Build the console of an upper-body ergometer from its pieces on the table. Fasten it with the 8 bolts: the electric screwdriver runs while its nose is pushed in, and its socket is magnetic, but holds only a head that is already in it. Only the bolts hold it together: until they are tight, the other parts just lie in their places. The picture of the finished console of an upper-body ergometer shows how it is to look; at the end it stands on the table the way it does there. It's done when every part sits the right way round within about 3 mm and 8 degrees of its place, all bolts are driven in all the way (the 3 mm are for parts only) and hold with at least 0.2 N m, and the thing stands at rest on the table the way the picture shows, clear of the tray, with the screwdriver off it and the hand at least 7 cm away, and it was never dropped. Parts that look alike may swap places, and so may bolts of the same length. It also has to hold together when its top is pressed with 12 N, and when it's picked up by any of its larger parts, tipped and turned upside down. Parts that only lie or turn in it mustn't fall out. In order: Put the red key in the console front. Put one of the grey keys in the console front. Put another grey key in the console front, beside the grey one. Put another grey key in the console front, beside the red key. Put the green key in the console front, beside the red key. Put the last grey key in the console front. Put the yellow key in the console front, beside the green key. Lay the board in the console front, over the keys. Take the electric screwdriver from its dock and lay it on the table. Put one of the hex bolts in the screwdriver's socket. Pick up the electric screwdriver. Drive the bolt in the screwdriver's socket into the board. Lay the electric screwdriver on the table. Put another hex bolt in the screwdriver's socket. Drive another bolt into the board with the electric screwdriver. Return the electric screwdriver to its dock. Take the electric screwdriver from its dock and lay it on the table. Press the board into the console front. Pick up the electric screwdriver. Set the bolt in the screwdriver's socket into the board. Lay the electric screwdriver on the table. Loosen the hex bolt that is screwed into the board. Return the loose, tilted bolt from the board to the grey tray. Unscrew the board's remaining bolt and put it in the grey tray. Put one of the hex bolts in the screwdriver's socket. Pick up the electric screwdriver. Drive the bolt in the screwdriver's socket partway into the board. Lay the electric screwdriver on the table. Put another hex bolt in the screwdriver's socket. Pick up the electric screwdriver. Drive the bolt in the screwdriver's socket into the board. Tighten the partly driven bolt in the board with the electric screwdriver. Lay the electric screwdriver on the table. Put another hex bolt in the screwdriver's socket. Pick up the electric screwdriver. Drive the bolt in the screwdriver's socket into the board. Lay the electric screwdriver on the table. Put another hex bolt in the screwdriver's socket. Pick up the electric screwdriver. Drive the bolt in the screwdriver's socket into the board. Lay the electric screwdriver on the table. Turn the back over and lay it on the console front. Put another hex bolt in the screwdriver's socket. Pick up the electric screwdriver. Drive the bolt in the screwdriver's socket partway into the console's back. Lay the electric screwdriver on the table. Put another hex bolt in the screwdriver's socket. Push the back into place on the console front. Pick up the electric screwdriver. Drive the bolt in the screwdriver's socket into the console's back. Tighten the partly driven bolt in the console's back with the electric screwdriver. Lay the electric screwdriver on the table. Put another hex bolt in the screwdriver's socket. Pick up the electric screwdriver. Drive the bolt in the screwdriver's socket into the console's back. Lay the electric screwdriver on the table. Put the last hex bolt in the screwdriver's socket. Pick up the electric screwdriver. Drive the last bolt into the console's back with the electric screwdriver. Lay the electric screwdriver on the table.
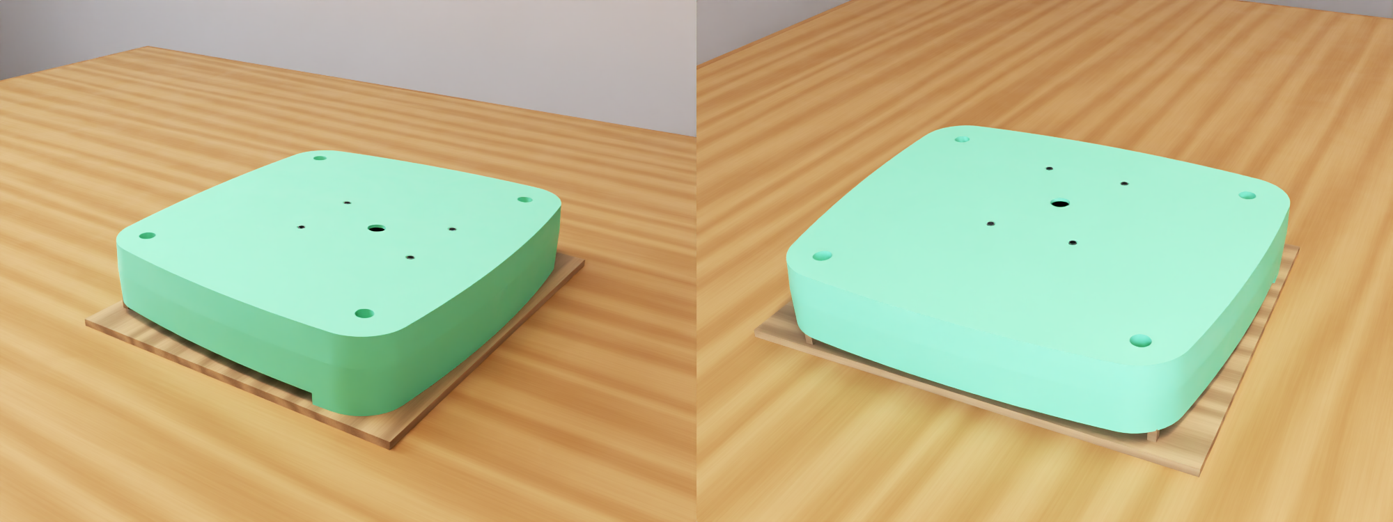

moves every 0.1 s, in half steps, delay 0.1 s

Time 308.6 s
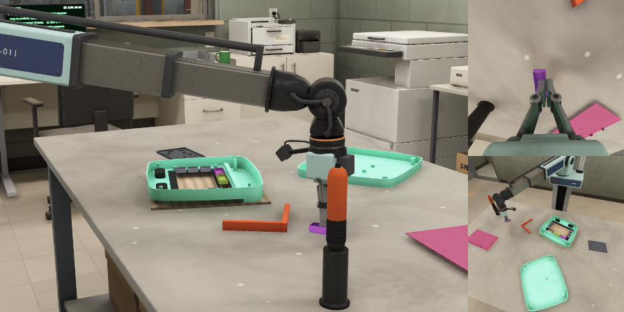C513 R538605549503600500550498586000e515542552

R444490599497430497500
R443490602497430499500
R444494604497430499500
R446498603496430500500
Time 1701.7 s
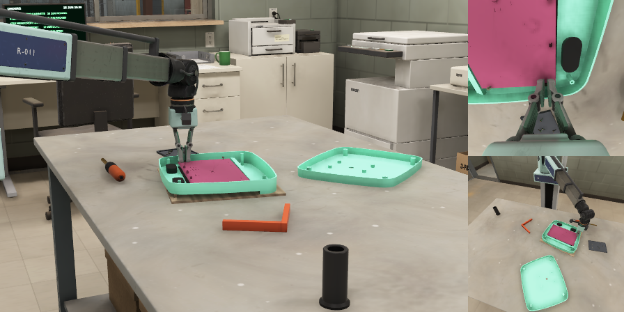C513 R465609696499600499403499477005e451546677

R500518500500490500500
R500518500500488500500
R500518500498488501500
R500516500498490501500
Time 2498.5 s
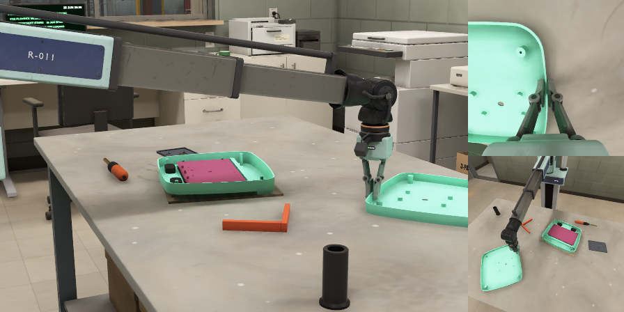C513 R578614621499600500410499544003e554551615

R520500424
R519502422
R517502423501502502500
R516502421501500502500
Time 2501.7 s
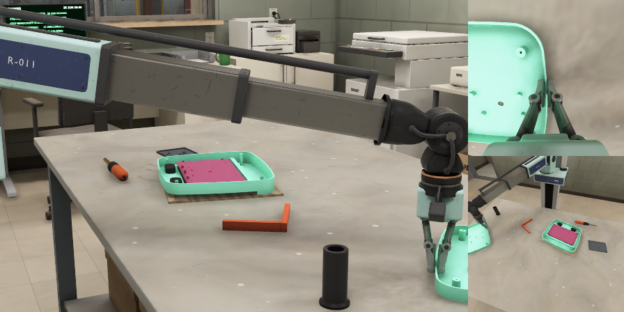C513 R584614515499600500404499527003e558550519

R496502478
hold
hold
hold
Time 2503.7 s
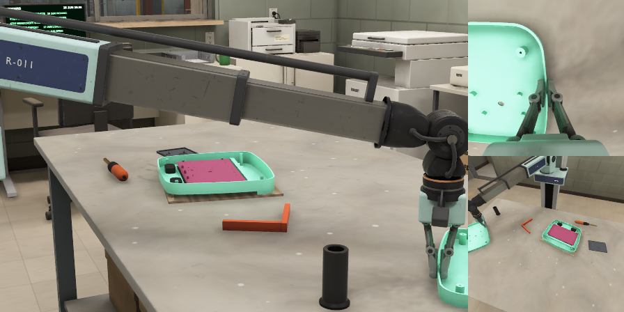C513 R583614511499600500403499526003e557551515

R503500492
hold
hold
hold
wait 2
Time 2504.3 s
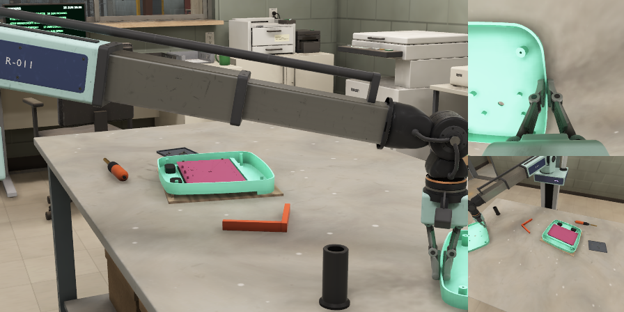C513 R584614510499600500403500526003e558551514

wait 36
R500498500499504503514
R500498500499504503510
hold
hold
R500496500
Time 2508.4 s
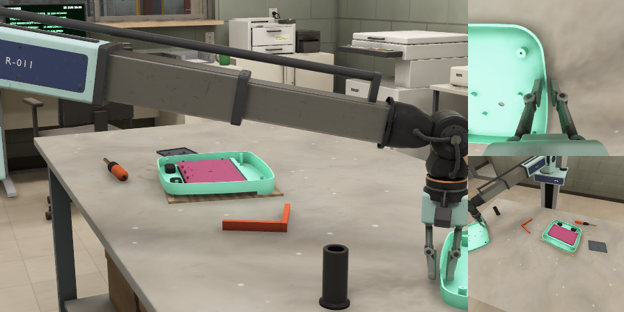C513 R584614510499600499404499527016e558551514

R500482500500500500500
R500464504
R498454522500496500500
R495454547500494500500
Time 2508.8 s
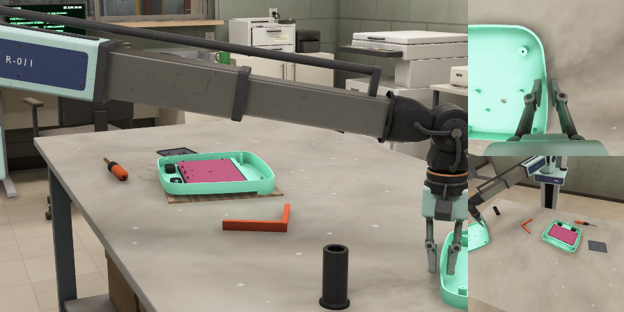C513 R584610510499600499404499527016e558548514

R489470582500488500500
R486486606500486500500
R484496624500484500500
R484500629500482500500
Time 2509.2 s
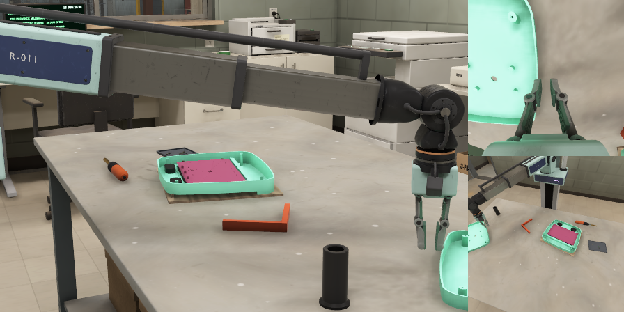C513 R582605524499600499402499520016e556543524

R482500629500482500500
R481498628502482499500
R481498628503482501500
R484498629503482501500
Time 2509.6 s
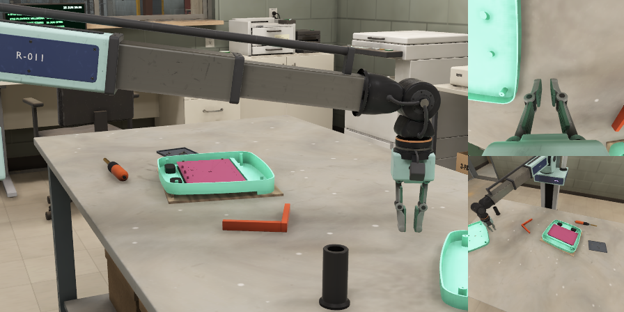C513 R579605547499600499400499510016e553543544

R484500629500482500500
R486502630500482500500
R484502631500482500500
R484500631500482500500
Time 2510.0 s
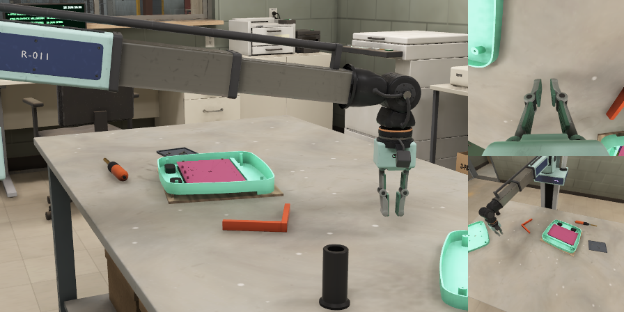C513 R576605566499600499400499500016e551543564

R483498631500482500500
R483498631502482499500
R482498629503484501500
R482500619503484501500
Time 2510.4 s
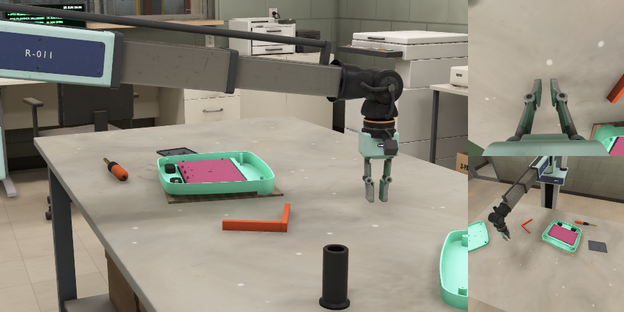C513 R573605592499600499401499488016e548543584

R485500594500488500500
R488500567500490500500
R493500537
hold
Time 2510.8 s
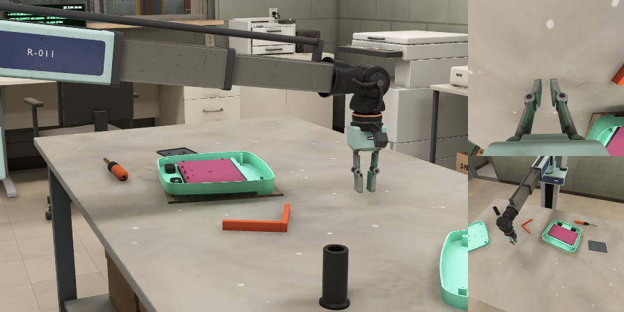C513 R570605608499600499402499481016e546543600

hold
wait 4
B500499500
B500495500
B500489500
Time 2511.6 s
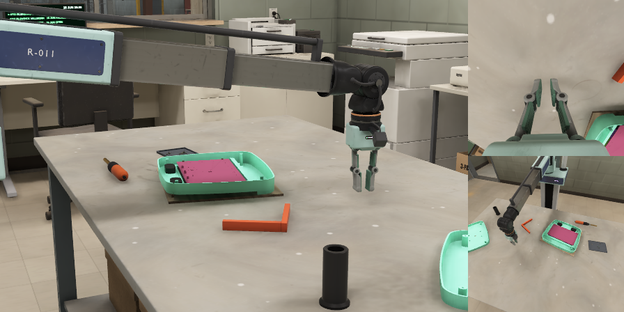C513 R570605609499600499402499480016e546543601

B500481500
B499473500
B499466500
B500460500
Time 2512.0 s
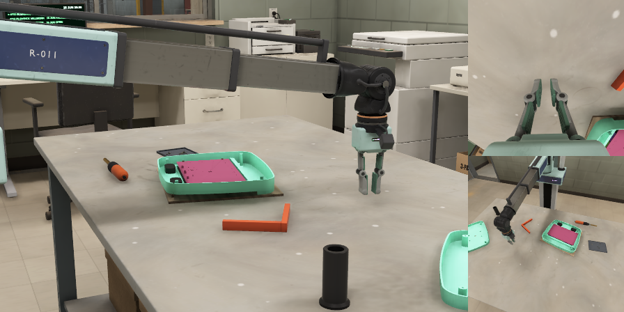C513 R573605602499600499402499480016e549543594

B500454500
B499449499
B499444499
B499439500
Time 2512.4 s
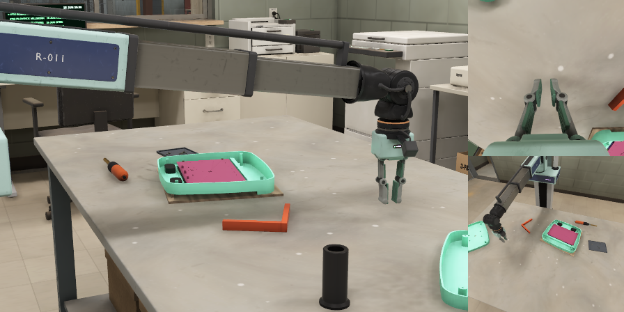C513 R581605584499600499402499480016e557543576

B499435500
B499432500
B499430500
B499429500
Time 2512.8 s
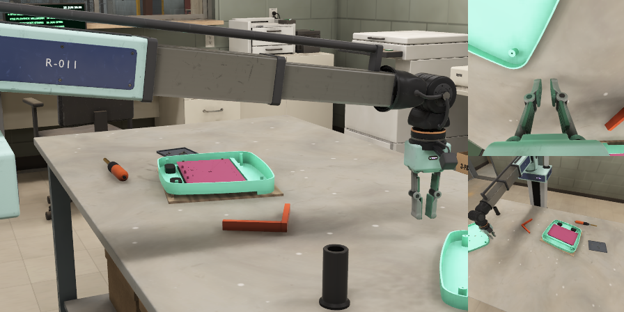C513 R592605558499600499402499480016e568543550

B499429499
B499428499
B499429500
B499430500
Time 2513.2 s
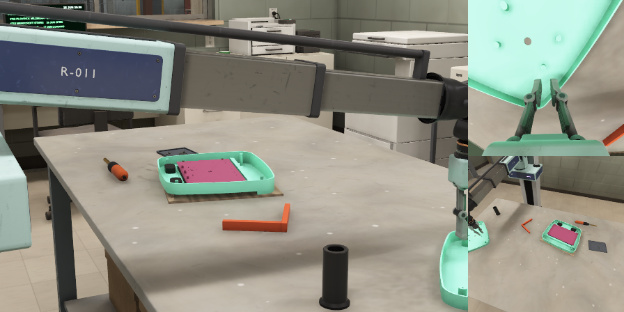C513 R604605529499600499402499480016e580543521

B499433500
B499436500
B499439500
B500443499
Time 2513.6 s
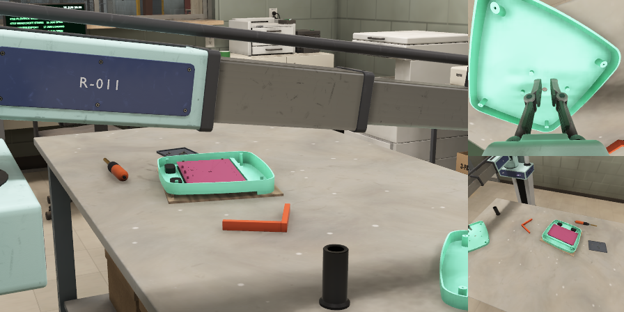C513 R616605502499600499402499480016e592543494

B500449499
B499455500
B499461500
B500467500
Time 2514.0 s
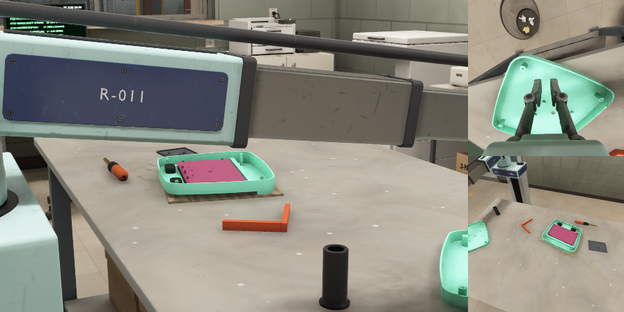C513 R625605481499600499402499481016e601543473

B500473500
B499480500
B500488500
hold
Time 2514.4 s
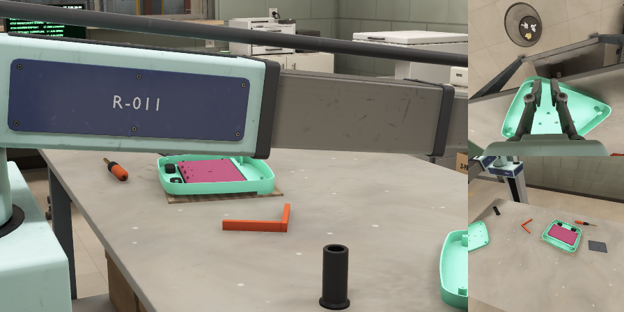C513 R630605469499600499402499481016e606543462

hold
hold
hold
hold
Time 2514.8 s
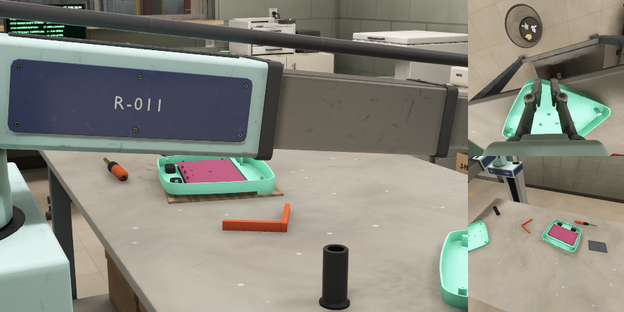C513 R630605469499600499402499481016e606543461

hold
hold
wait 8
R500500500500500500504
R502500499505506502500
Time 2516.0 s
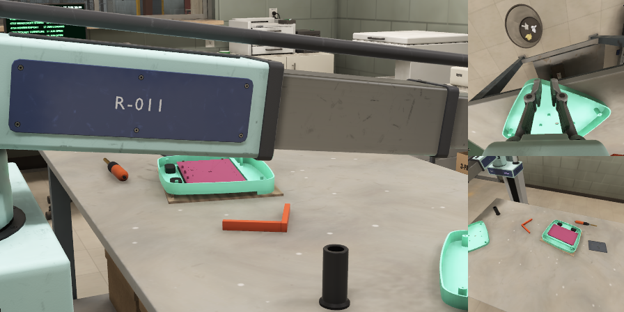C513 R630605468499600499402499481016e606543461

R504502499514512508500
R509506496525524514500
R512508493536534520503
R514508492542540526500
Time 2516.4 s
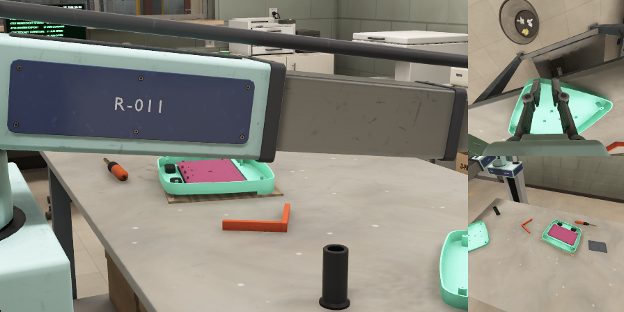C513 R631606468494599508401495489023e608543457

R514508492544542530504
R514508492544542535500
R516508492541542540503
R516508492540540542500
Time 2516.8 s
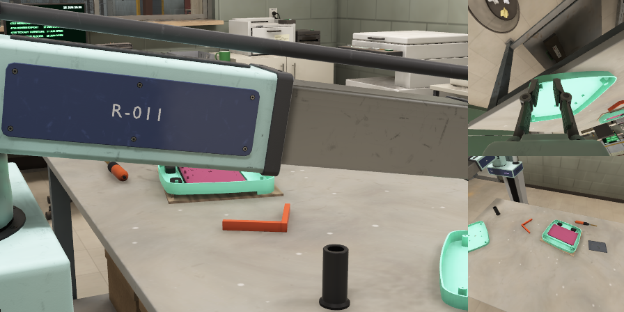C513 R633607468481591536403476510030e617548443

R517508493539540545504
R517508493540538547500
R517508493539534549503
R517508493537530552500
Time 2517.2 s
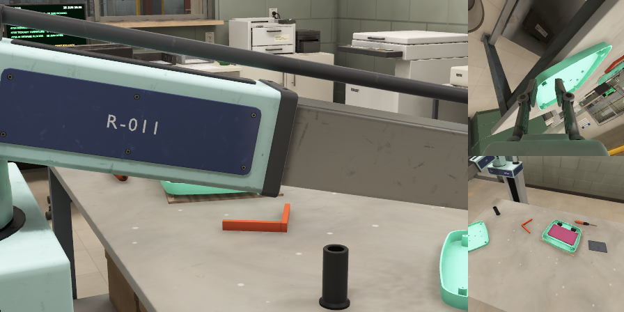C513 R635608467472576558416451522033e626557429

R516506492534528555504
R516506492533526558500
R518504491533524558503
R520506490532520560500
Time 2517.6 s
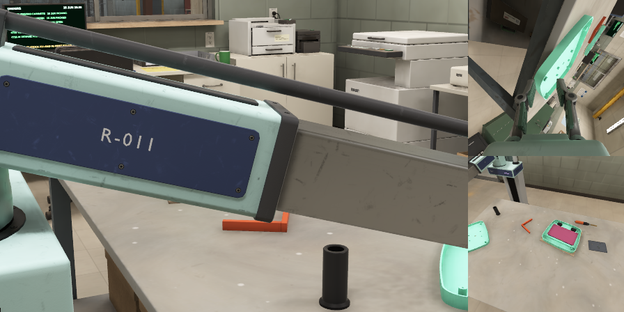C513 R638609466462547580444420521042e634571419

R520506490532516560504
R518508491530512561500
R514508492530508559500
R508518499525504548500
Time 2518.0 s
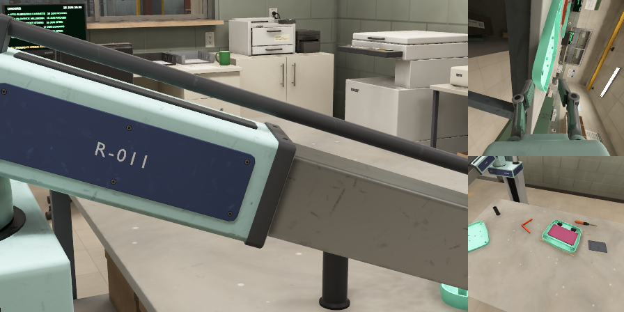C513 R640609465458516589479403508045e641587411

R505528502518502534500
R499538509509500518500
R496540512506500509500
R495530510
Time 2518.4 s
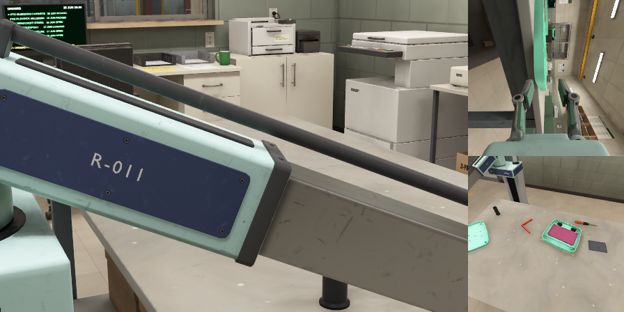C513 R641613466457499591498400498045e643602410

hold
hold
hold
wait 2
R500500500
